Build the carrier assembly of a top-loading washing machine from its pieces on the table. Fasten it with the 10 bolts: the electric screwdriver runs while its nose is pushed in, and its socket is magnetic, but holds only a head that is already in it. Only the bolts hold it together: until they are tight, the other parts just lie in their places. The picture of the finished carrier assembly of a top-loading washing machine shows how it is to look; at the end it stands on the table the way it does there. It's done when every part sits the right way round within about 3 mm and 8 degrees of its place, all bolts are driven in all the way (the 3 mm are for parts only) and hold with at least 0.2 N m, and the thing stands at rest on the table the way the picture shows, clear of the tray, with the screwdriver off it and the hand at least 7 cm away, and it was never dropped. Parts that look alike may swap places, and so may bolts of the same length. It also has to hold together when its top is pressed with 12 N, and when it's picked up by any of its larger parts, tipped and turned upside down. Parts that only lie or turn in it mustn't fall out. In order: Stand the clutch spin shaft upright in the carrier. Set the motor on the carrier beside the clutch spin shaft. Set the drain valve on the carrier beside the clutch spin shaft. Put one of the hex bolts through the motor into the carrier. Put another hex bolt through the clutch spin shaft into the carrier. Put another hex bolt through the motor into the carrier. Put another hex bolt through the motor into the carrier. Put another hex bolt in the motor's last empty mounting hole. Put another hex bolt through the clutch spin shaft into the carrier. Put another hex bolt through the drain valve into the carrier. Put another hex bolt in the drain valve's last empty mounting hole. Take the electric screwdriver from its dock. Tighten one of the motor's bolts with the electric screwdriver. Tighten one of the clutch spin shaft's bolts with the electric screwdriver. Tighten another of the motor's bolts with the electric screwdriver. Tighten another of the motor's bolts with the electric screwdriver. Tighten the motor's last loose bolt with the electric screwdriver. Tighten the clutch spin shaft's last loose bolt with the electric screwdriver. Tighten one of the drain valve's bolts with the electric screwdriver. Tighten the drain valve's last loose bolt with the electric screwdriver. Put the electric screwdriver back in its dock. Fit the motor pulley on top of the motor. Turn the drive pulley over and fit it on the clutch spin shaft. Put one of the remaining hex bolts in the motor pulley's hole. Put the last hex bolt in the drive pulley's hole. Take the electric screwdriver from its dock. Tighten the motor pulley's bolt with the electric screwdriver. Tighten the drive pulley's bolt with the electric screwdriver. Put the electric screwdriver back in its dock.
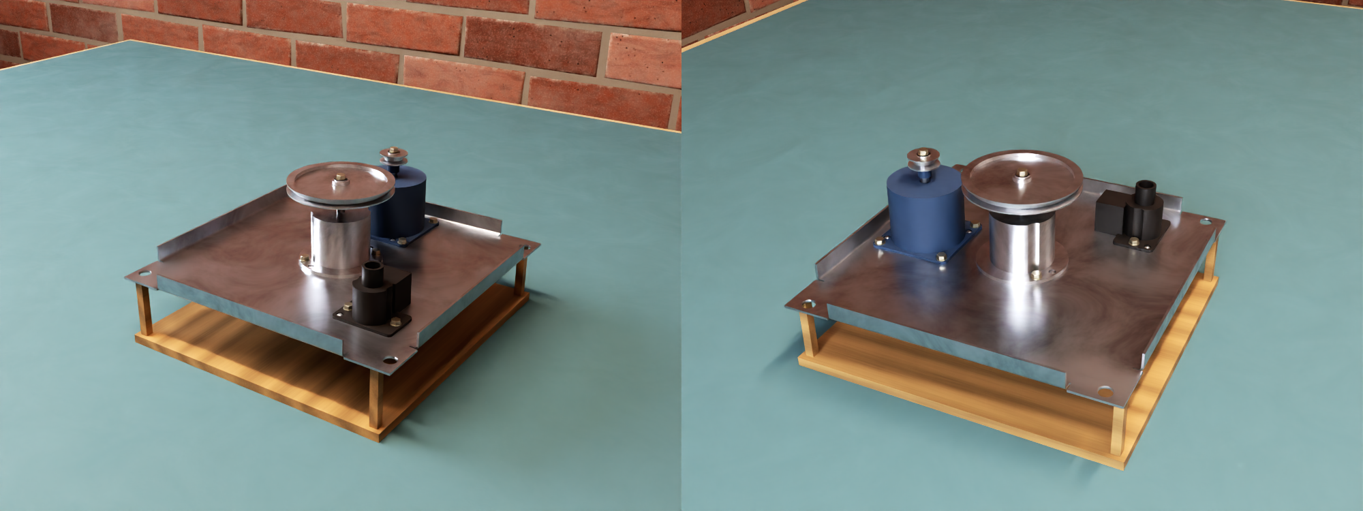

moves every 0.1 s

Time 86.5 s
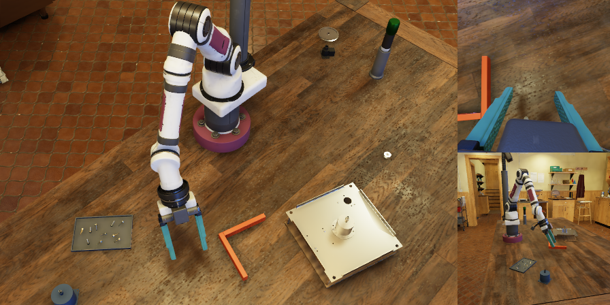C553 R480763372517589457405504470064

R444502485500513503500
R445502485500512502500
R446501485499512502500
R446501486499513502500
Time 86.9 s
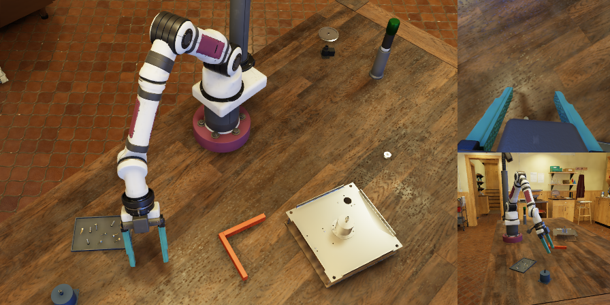C553 R458764366508589455401502487064

R444502486499513502500
R443503486498513502500
R444503485498512502500
R446502486498512502500
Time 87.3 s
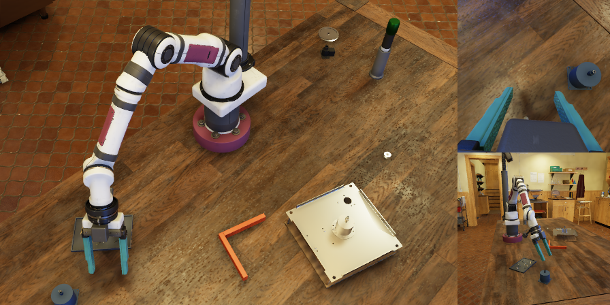C553 R435765361499589453400501504064

R448502487497512501500
R454504487497511501500
R462506488498509502500
R471507490498506502500
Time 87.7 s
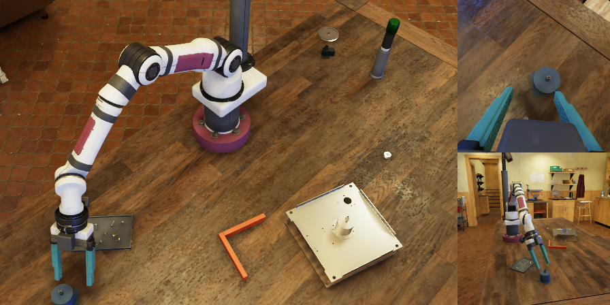C553 R417767356492587452402500517064

R481508492498504501500
R489508494499503501500
R495506495
R498504496
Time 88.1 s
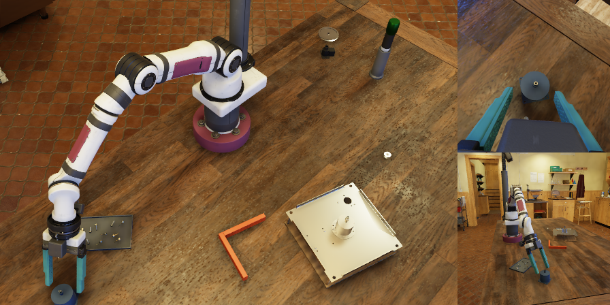C553 R413769354490587451402500521064

hold
hold
hold
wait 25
R500502499
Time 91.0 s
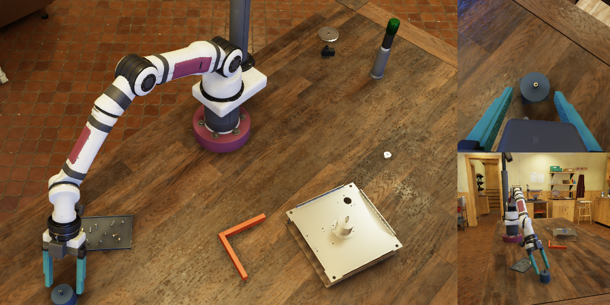C553 R413770353489587451402500521064

R499504498
R499507496
R498508495
R498509495
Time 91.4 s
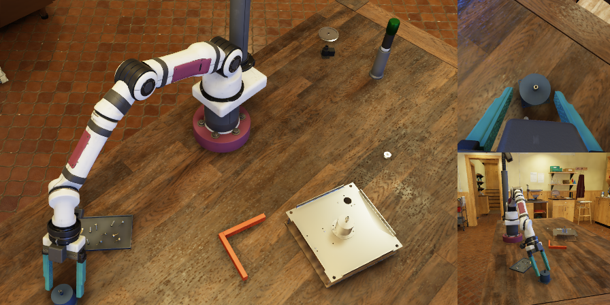C553 R412772352490587451402500521064

R497509496
R498508496500500500500
R499506497
R500504497
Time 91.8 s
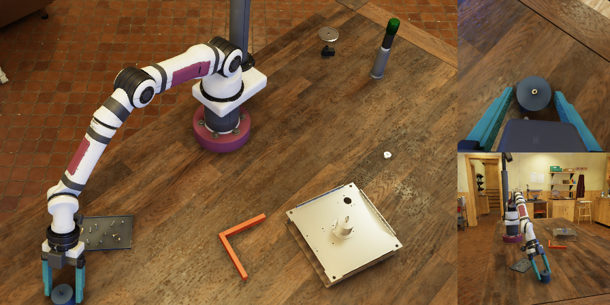C553 R412776350490587451402500521064

R500503498
hold
hold
R500500500500500500460
R500500500500500500460
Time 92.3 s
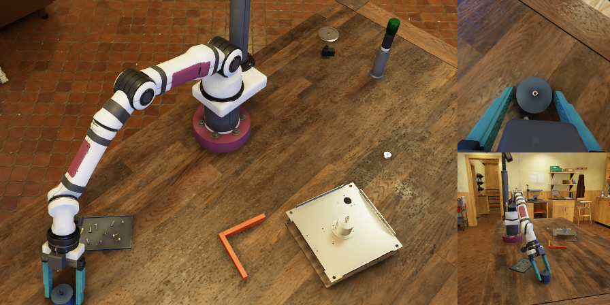C553 R412777350490587451402500521064

R500500500500500500460
R500499500500500500460
R500500500500500500460
R500500500500500500490
R500500500500500500490
R500500500500500500490
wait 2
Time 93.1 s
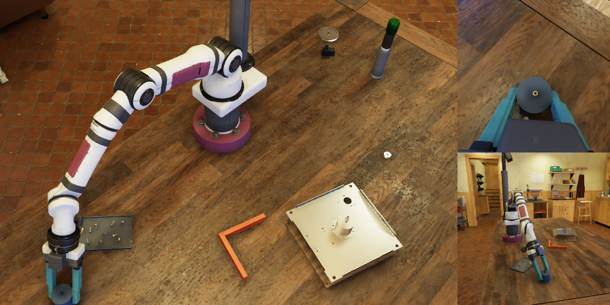C553 R412777350490587451402500521047

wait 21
R500498500
R499496500
R501492500
R504489500
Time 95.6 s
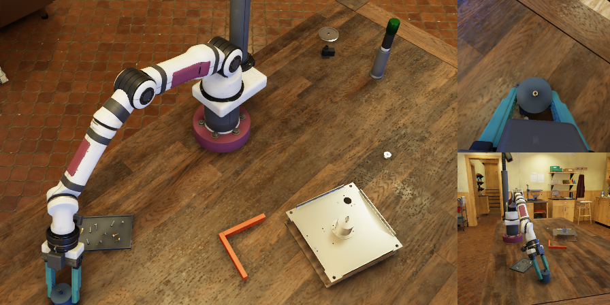C553 R412775350490587451402500521047

R509487501500502499500
R516486503501504499500
R525488506502506499500
R534490509502507499500
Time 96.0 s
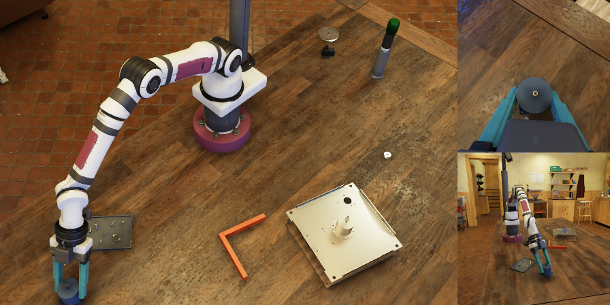C553 R418770351487587453403500526047

R543493510502509498500
R550495512503510498500
R554496513503511498500
R553496512502511498500
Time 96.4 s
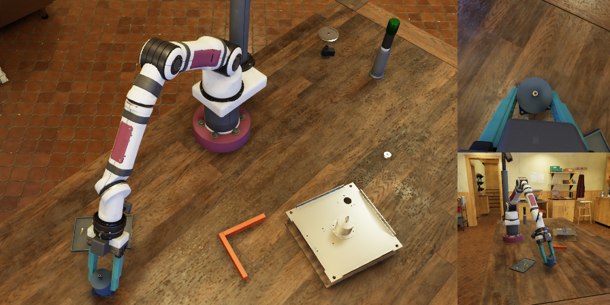C553 R438767356482589457408501540047

R553497511502511498500
R554497511503511499500
R554497512502511499500
R553498514501512499500
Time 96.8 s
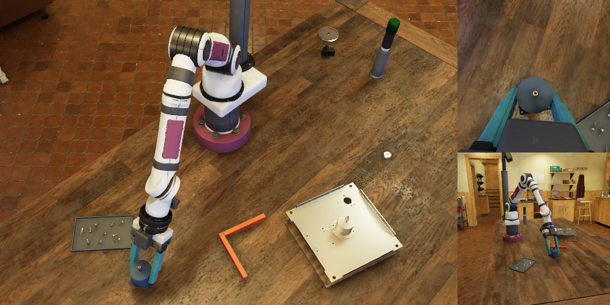C553 R459765361476590463416500554047

R554499515501512499500
R554500514502512499500
R554499514502511499500
R553499515501511500500
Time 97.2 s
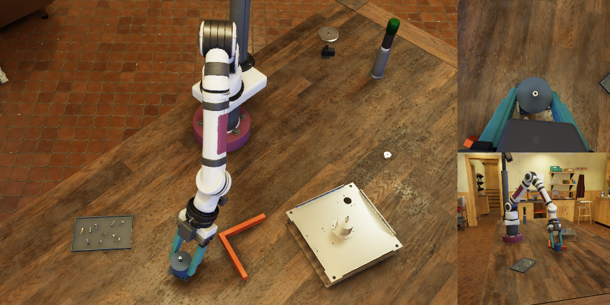C553 R479764366471590468425500567047

R552499514501511500500
R552499513501512500500
R552498512500512500500
R552498512500511500500
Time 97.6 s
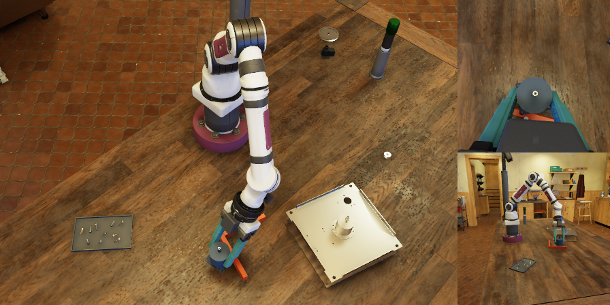C553 R503763372465590474439499579047

R552498512500511500500
R552497511500512500500
R552496511500512501500
R551497511500511501500
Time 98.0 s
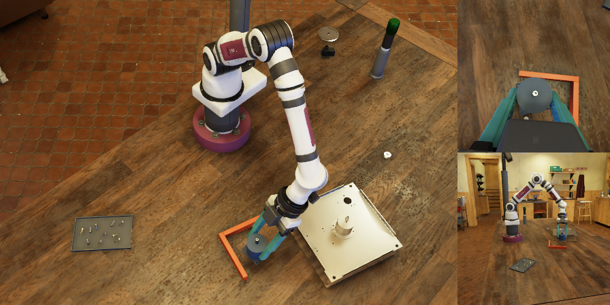C553 R524762377459589480453499588047

R552497511499511501500
R552496511499511501500
R550497511499511501500
R547498511499510501500
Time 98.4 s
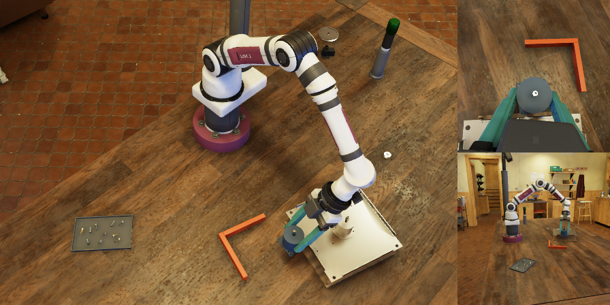C553 R546760382454588486468499595047

R540500510499508501500
R531503508499507501500
R522506506499505501500
R513508503
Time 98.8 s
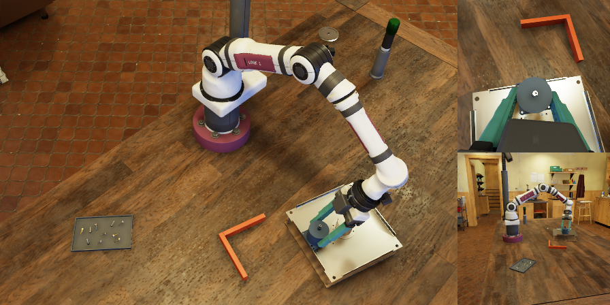C553 R559761386451587489478500598047

R506507502500501500500
R502505500
R501503500
hold
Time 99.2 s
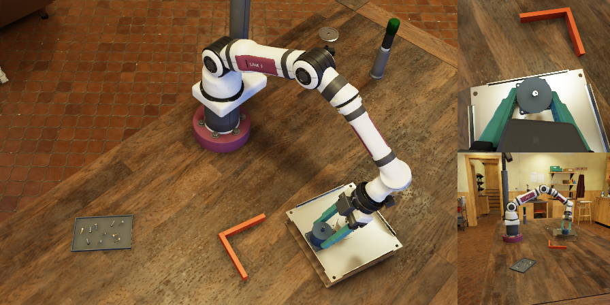C553 R561763386451587490479500598047

hold
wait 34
R501501500
hold
R501502500
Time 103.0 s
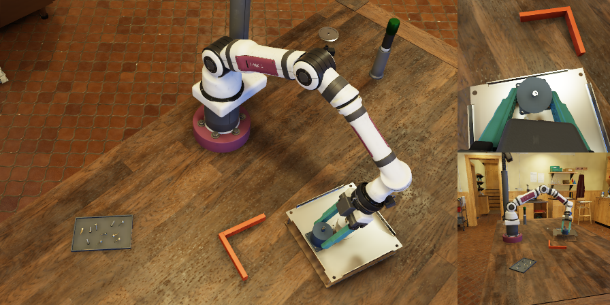C553 R561764386451587490479500598047

hold
R500502500
R500502500
R500502500
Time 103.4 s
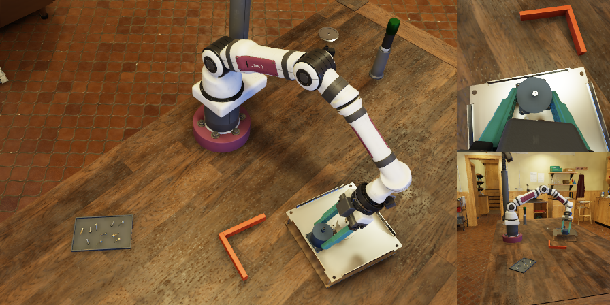C553 R561765386451587490479500598047

hold
R500502500
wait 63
R500502500500500500517
hold
hold
hold
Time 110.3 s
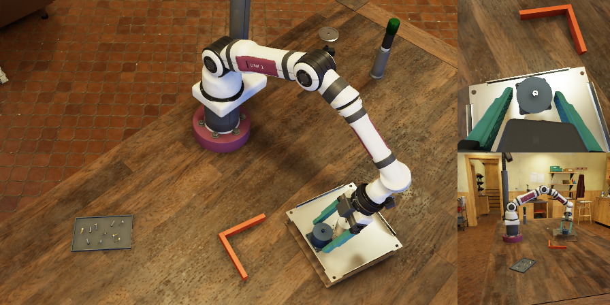C553 R561765386451587490479500598064

hold
R500498500
R501496500
R502494501
R504491502
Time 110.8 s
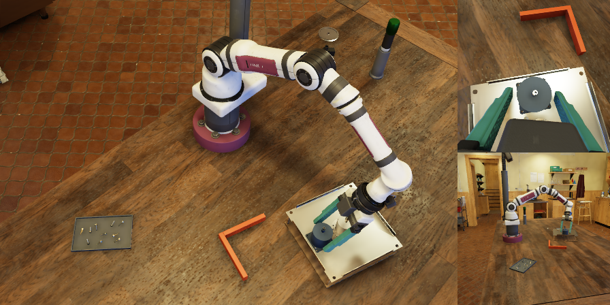C553 R561764386451587490479500598064

R506487503500499500500
R507484506501497500500
R507484513503495500500
R508484521505492499500
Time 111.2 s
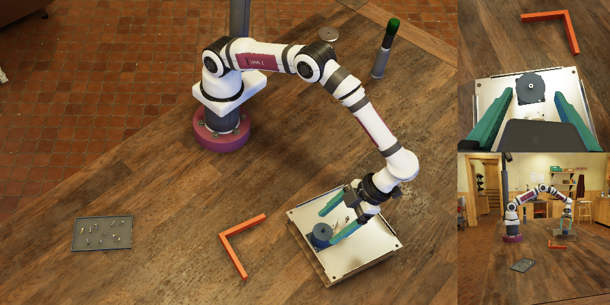C553 R564758388452587489476499597064

R507485530508488499500
R507486538509485499475
R507489545511481499500
R506492550512479499500
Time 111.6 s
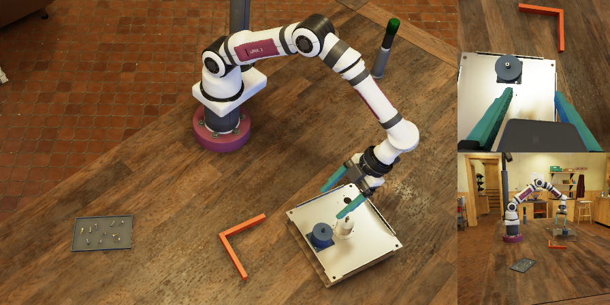C553 R567752404456589489454488588060

R506494550512479499500
R507495550512479498500
R506496551512479498500
R506498552512479498500
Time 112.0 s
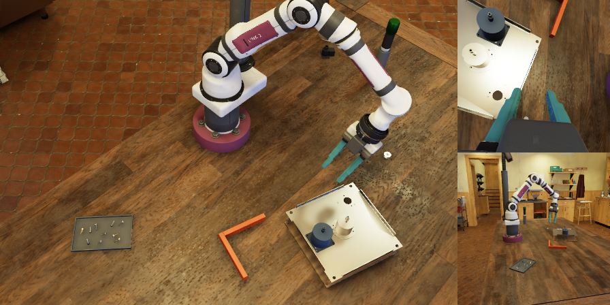C553 R570750425462592490429478567039

R506501552511479499500
R506503552511478499500
R505504551511478498500
R505505552510478497500
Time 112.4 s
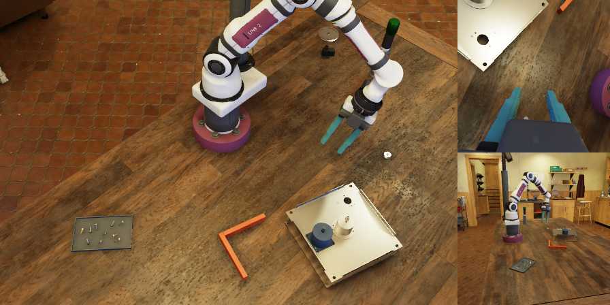C553 R572750447466594491412472537039

R505507553510478497500
R506508554510477498500
R507509553510477498500
R508509552509477497500
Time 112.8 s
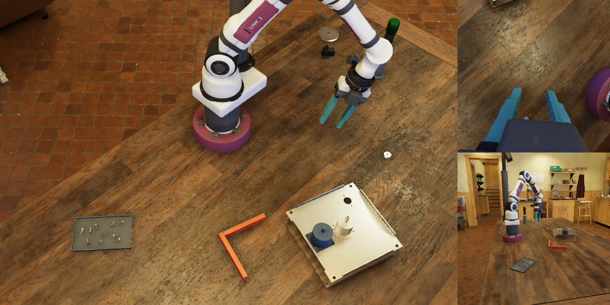C553 R574753466471595492404472507039

R508508552509477497500
R508508553509477497500
R508508552508477497500
R507508552508476497500
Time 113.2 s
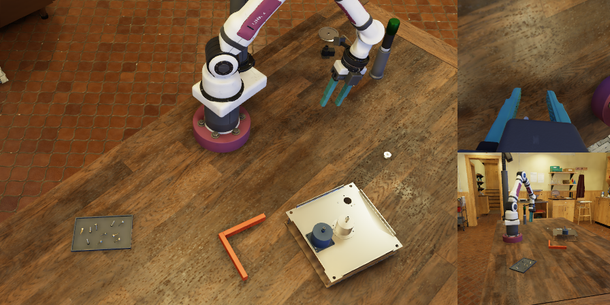C553 R578757490478597494408477468039

R506508552508476497500
R506508552507476497500
R506507552507476497500
R506507552507476497500
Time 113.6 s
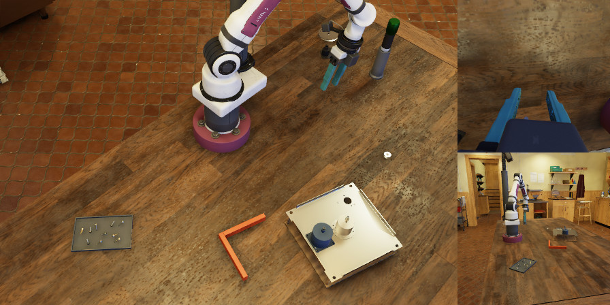C553 R580760512484599495424484436039

R507507552506476496500
R508507553505476496500
R508508553505476496500
R507510553505476496500
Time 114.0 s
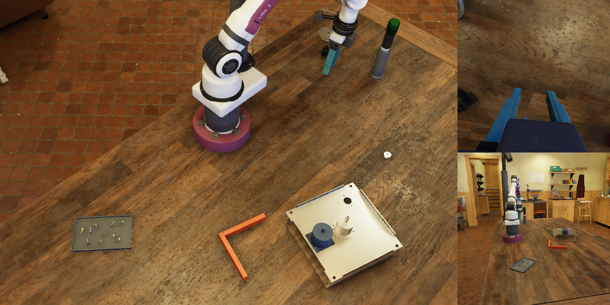C553 R582762531489599496447491416039

R506510553505475496500
R506508552504476496500
R506507549504477496500
R506508544503479497500
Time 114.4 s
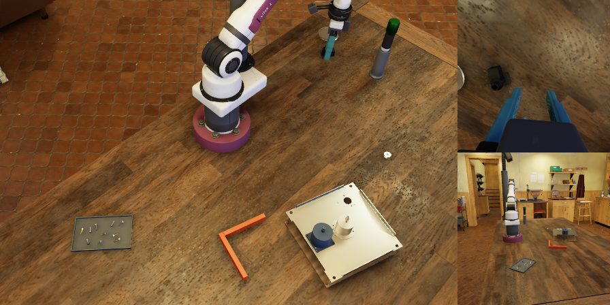C553 R585766555496600498482497402039

R506509537503482497500
R505510529502487497500
R504510520502491498500
R502509512502495499500
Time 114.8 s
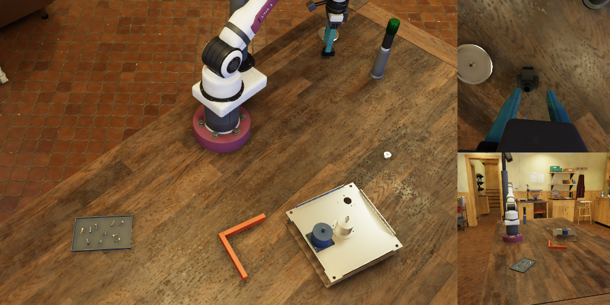C553 R587770567499600499503499400039

R501507506
R501504502
hold
R500501500
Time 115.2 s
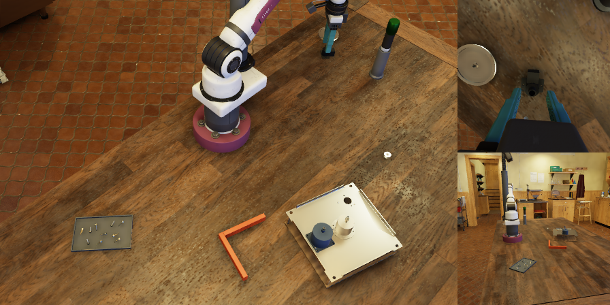C553 R587772568499600500504501400039

hold
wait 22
R500501500
R500503501
R500507501500499499500
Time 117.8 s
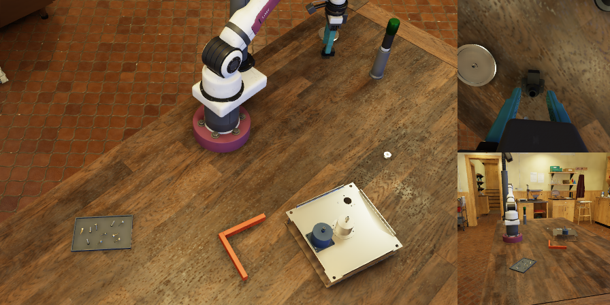C553 R587773569500600501505501400039

R501511501
R501512501
R501511501500499499500
R500510501
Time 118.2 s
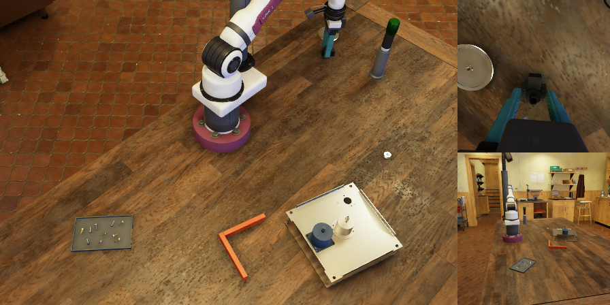C553 R587778569501600500506500400039

R500507500
R500503500500500500500
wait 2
R500500500500500500461
hold
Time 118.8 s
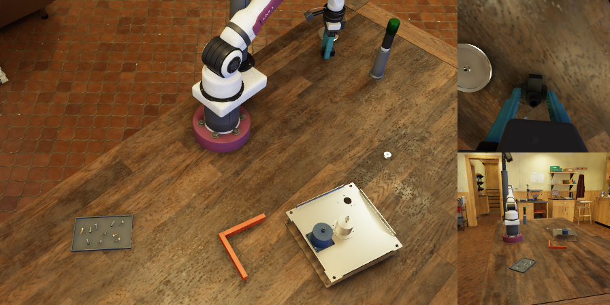C553 R587779569501600500506500400039

hold
hold
hold
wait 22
R500498500
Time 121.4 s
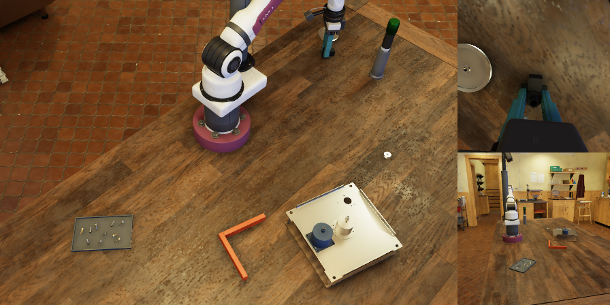C553 R587779569501600500506500400022

R500495500
R500491498500501500500
R499489495500503500500
R499487487500507500500
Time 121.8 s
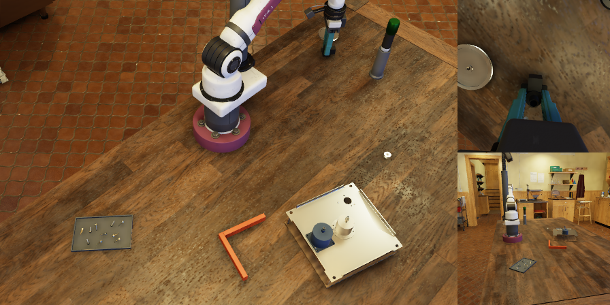C553 R587776568501600500504500400021

R499486479500511500500
R498488469499516501500
R498491460499520501500
R498494452499524501500
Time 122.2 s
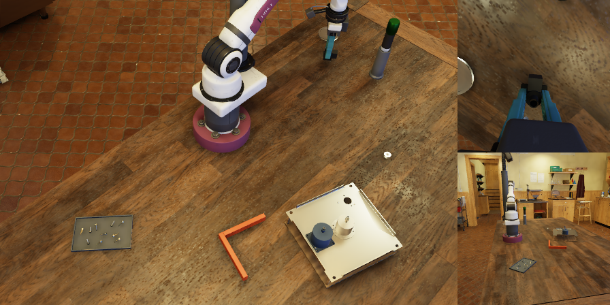C553 R587771556501600501483501401021

R499495447499527501500
R499496445499528501500
R498496445499527500500
R497496446499527500500
